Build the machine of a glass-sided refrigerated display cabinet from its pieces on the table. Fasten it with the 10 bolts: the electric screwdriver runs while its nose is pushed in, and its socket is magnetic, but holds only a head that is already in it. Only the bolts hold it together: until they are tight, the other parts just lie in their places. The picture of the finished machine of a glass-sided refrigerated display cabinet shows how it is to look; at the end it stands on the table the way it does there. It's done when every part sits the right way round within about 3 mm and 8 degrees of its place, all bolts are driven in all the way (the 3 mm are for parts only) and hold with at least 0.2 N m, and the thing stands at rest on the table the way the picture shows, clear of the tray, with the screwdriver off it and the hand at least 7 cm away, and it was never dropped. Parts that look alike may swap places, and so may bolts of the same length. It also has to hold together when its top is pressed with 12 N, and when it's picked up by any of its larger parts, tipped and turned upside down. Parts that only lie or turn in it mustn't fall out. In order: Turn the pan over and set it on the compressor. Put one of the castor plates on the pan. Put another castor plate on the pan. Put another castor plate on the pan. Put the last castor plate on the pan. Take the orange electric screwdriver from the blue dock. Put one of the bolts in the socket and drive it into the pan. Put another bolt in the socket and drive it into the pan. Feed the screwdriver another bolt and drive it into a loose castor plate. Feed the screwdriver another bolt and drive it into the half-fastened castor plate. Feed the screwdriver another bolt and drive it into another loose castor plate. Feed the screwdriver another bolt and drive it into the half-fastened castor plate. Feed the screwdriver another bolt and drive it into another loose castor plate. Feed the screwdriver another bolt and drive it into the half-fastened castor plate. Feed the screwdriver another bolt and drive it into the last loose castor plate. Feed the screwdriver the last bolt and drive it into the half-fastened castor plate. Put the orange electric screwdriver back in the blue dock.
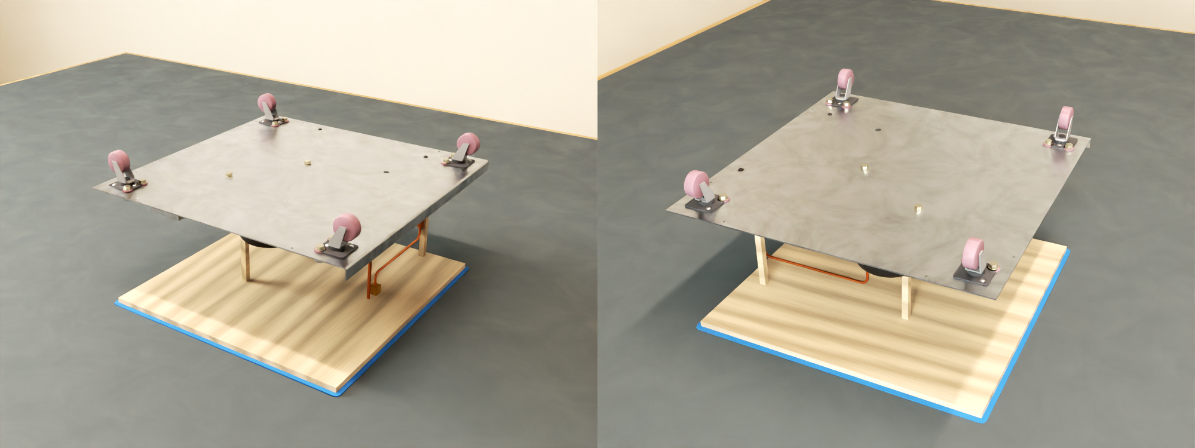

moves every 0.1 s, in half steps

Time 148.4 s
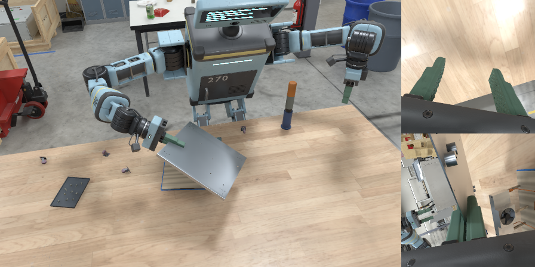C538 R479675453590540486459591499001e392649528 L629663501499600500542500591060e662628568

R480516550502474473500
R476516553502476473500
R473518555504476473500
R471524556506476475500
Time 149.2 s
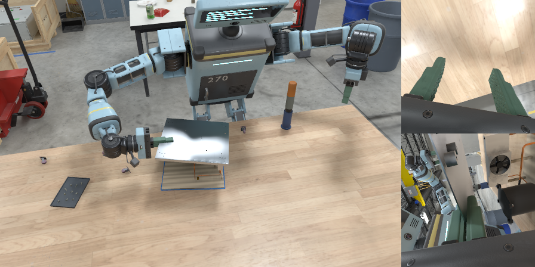C538 R467687475598507520494600496001e389658533 L629663501499600500542500591060e662628568

R481530530506488487500
R487522520505492491500
R492514513505496493500
R497506507503498495500
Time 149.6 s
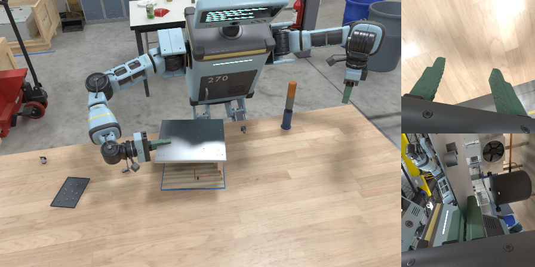C538 R464691478597502525499600499001e390660533 L629663501499600500542500591060e662628568

hold
R500496502501500496500
hold
hold
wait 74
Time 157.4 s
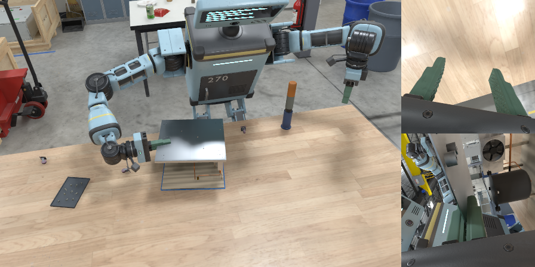C538 R464691479597501525499600498001e390661533 L629663501499600500542500591060e662628568

R500502500503500495500
R500508500e505498491
R500516500
R500520498504500497500
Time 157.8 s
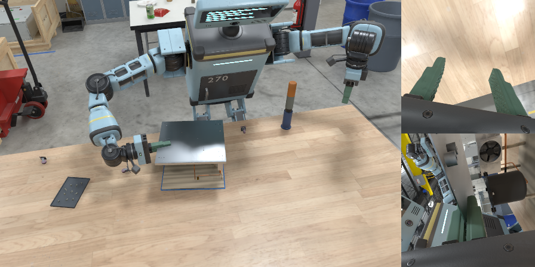C538 R464694478597500525500600499001e391661531 L629663501499600500542500591060e662628568

R500524498
R500520498
R500514500
R502506500
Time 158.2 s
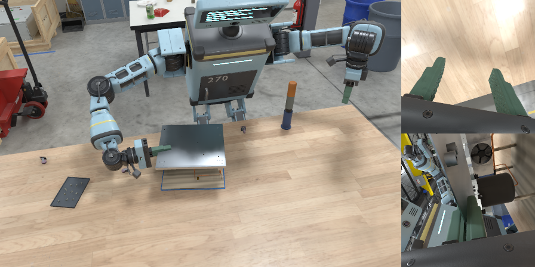C538 R464699478597500526500600500001e392663530 L629663501499600500542500591060e662628568

R502500500
hold
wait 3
R500496500501498496500
hold
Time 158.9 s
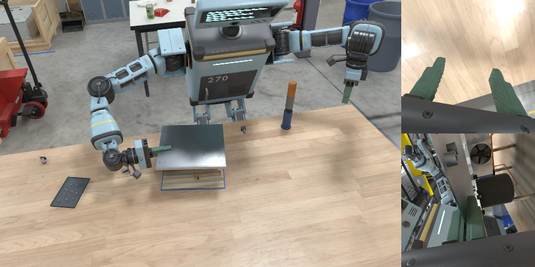C538 R464699478597500526500600500001e392663529 L629663501499600500542500591060e662628568

hold
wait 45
R500498500
R500500500
R500502500502502498500
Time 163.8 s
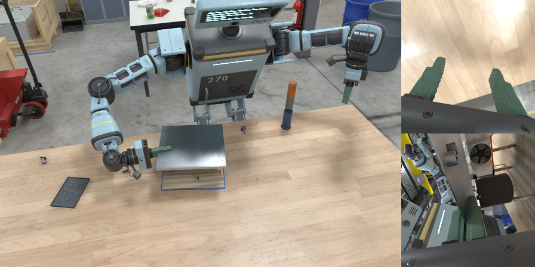C538 R464699478596500526500600500001e393663529 L629663501499600500542500591060e662628568

R502502502
R502502502
R500502500
R500502500
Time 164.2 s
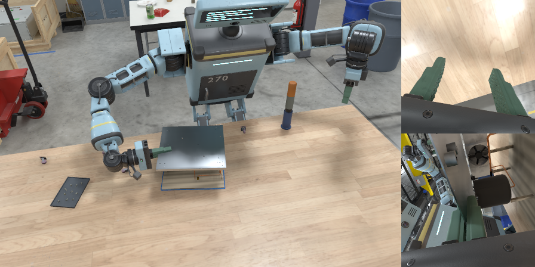C538 R464700478597500525500600500001e393664529 L629663501499600500542500591060e662628568

R500502502500500498500
R502502502
R502504502502500500500
R502504500
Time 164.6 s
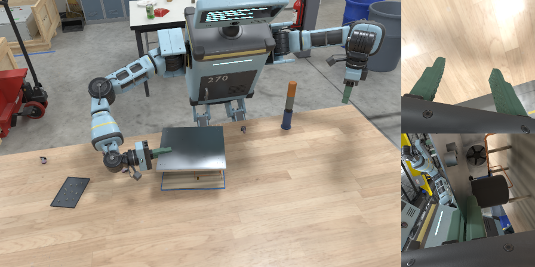C538 R464701478597500526500600500001e393664529 L629663501499600500542500591060e662628568

hold
R500502500
hold
hold
R502500502
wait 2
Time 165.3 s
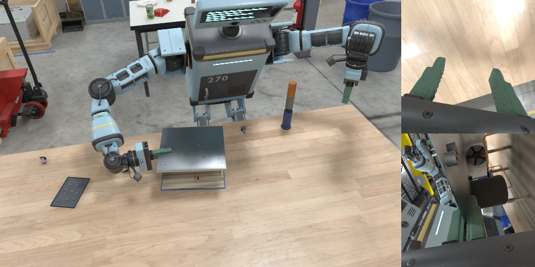C538 R464702478597499526501600500001e393664529 L629663501499600500542500591060e662628568

hold
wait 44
R502502502497500505523
hold
hold
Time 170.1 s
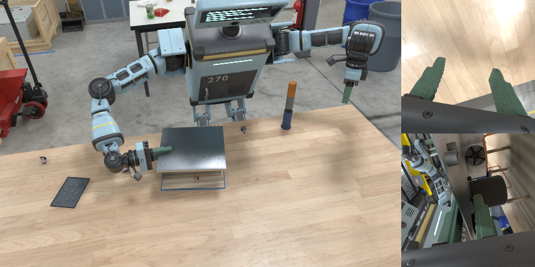C538 R465702478597501526499600499023e393664529 L630663501499600500542500591060e662628568

hold
R498500498
R496500499
R493500497502500500500
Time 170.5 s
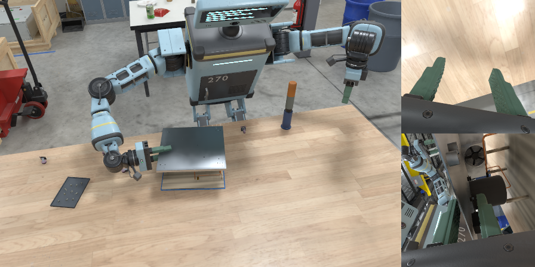C538 R464702478597501526499600499024e393664529 L629663501499600500542500591060e662628568

R485500494
R474498492502500498500
R462498490
R451500488500500498500
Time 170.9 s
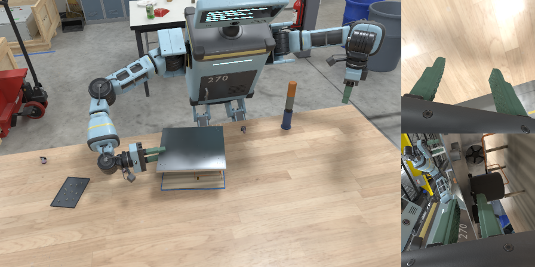C538 R458702476597500526500600500024e393664529 L629663501499600500542500591060e662628568

R447496485
R447492485
R449482486
R456472489500500502500
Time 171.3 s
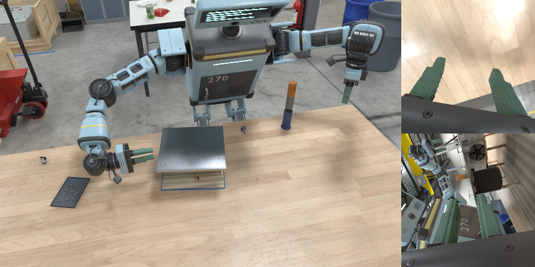C538 R447700473597500525500600500024e394665528 L629663501499600500542500591060e662628568

R471466495498500511500
R484466499494500523500
R498474500490500538500
R508484501486500551500
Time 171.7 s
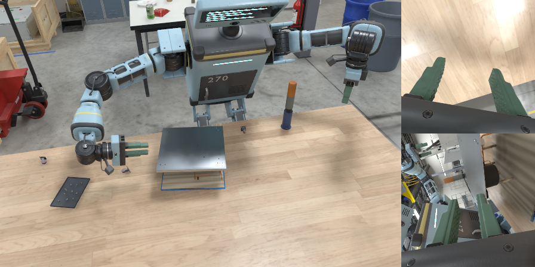C538 R444693473594522525479598495024e390658532 L629663501499600500542500591060e662628568

R512490502483500558500
R512492502484500561500
R512492500484500563500
R512490500482500564500
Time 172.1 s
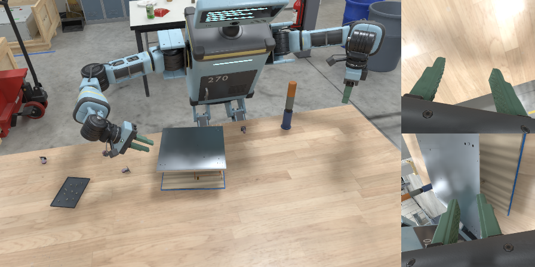C538 R446691473574564520438577484024e387651536 L629663501499600500542500591060e662628568

R510490500483500566500
R508488499483500566500e508476485
R506488499482500564500
R504486499484500563500
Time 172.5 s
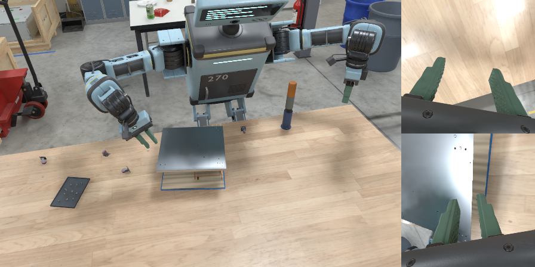C538 R448688473536593509410537477024e388647534 L629663501499600500542500591060e662627569

R504488501486500559500
R504484499486500551500e524482462
R502488500490500536500 Le500506498
R502492500494500523500e513488480
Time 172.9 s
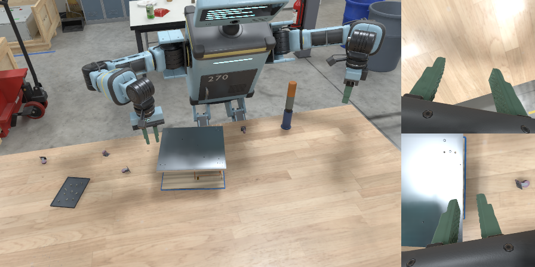C538 R449686473503600500403503475024e393644526 L630663501499600500542500591060e662627568

hold
R500494498499500504500
hold
R500500500
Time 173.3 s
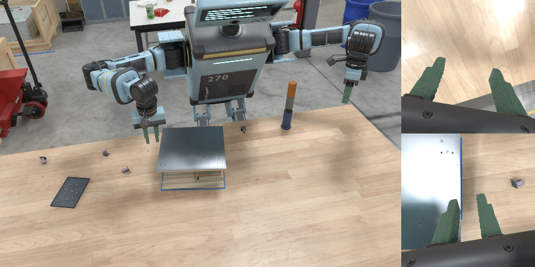C538 R449685473500600500403500475024e394643525 L629663501499600500542500591060e662627568

hold
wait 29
R506502501500496500500
R517504503502488500500
R536506506502476500500 L500500500500500498500
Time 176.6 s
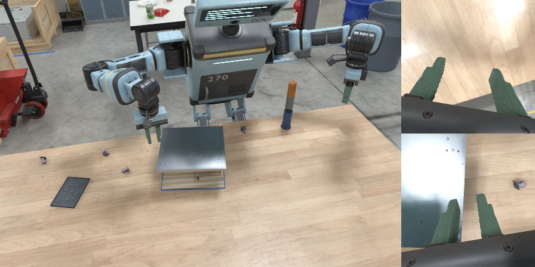C538 R451685473500600500405500469024e394643524 L629663501499600500542500591060e662627568

R556508509500462500500
R577512511500448500540
R593514511500436500540
R599516512500430500538e556498444
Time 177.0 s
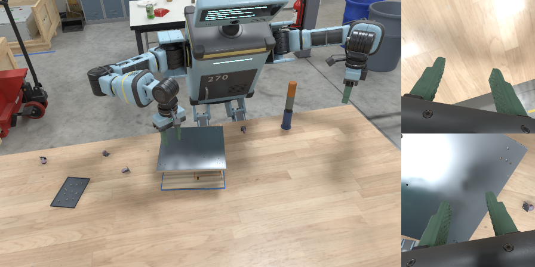C538 R469688475499600500425500433053e402644515 L629663501500600500542500591060e662627568

R602516513500428500500 Le500500502
R604518515500428500500e568500444
R604516515502430500500 Le500508500
R599510512500434498500e573498451
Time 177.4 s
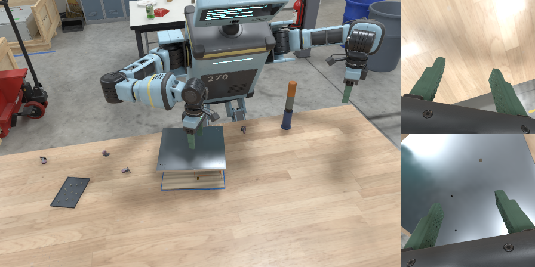C538 R491692478499600501470500405070e416644503 L629663501500600500542500591060e662627569

R585524514502442500500
R564520508500456498500
R539526506500472498500
R519524503500486498500
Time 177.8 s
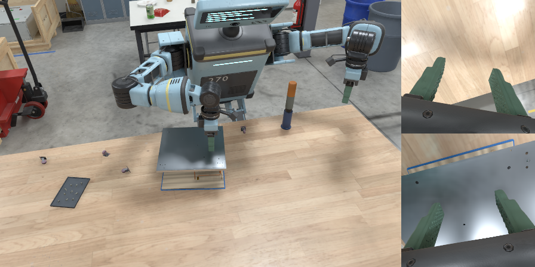C538 R503697480499600500499500400070e428646496 L629663501500600500542500591060e662628568

R508518501500494500500
R502510500
hold
hold
R500500500
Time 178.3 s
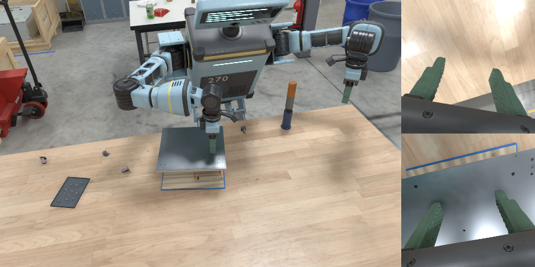C538 R504698480499600500500500400070e429647496 L629663501500600500542500591060e662628568

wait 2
R500502500
R500506500
R500508500500502500500
R500510500
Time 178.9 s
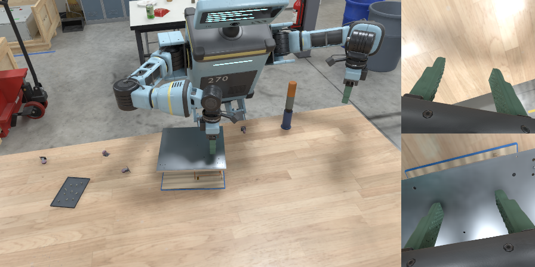C538 R504700480499600500499500400070e429648496 L629663501500600500542500591060e662628568

R500510502
R498510502
R498508500
R500506498
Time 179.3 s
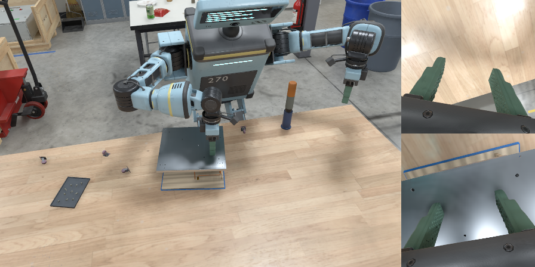C538 R504701480499600500499500400070e428649496 L629663501500600500542500591060e662628568

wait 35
R500506500
hold
hold
hold
R502506498498498500500
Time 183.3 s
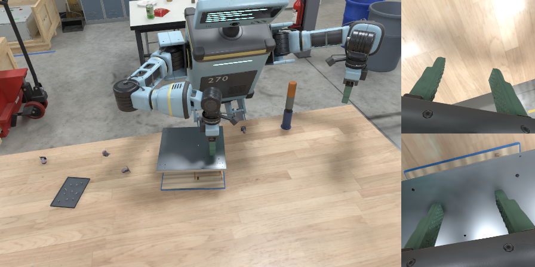C538 R504701480499600501499501400070e428649496 L629663501500600500542500591060e662628568

hold
hold
R500506500
R500506500498502500500
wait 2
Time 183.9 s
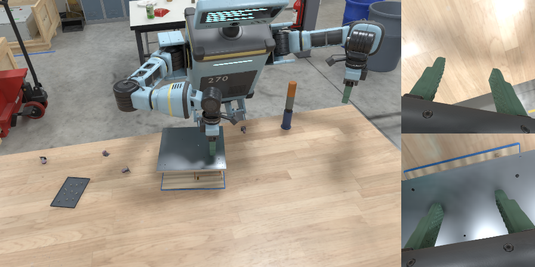C538 R504701480499600500500500400070e428649496 L629663501500600500542500591060e662628568

hold
hold
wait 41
R500506498500500500500
hold
